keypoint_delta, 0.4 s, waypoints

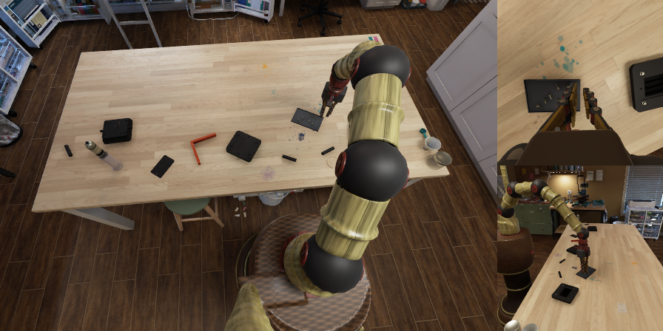R 382 897 698, 8 100 4, 92 -5 -39, 13. Base. Camera 964, 0 91 42, 100 0 0

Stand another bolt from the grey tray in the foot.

R452518521485500493499500527 B500500500
